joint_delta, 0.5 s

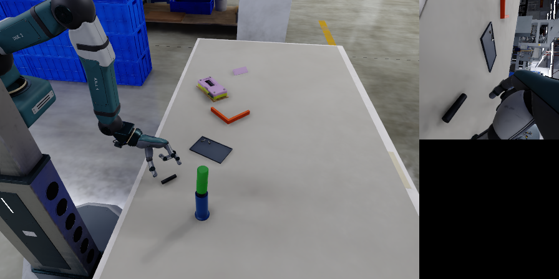R joints 91 59 126 -62 -60, 30 -495 827, -53 -50 -69, 68 -73 0, 55, tips 15 -1 125, 15 94 125, 6 44 74. Torso joints 710. Base. Camera -622 -732 1551, 74 10 -66, 13 -99 0

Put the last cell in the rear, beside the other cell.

R498574449477501501t500500500i500500500m500500500
